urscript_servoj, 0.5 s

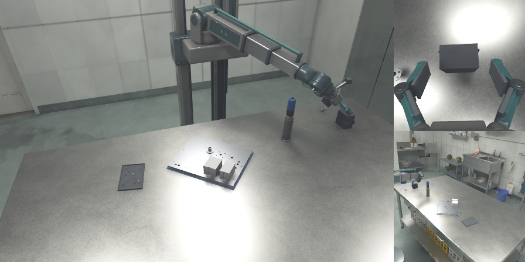R joints -27 77 132 129 45 -62 -80, 678 480 99, 0 70 -71, 100 0 0, 86. Torso joints 690. Base. Camera 1682 -464 831, -80 19 -57, 25 97 -4
servoj([-0.4691, 1.3477, 0.132, 0.129, 0.7908, -1.0832, -1.3877])
rq_move(28)
set_torso([0.690])
set_base([0.000, 0.000, 0.0000])

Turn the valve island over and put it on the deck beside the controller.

servoj([-0.4966, 1.2759, 0.145, 0.141, 0.8235, -1.0185, -1.4244])
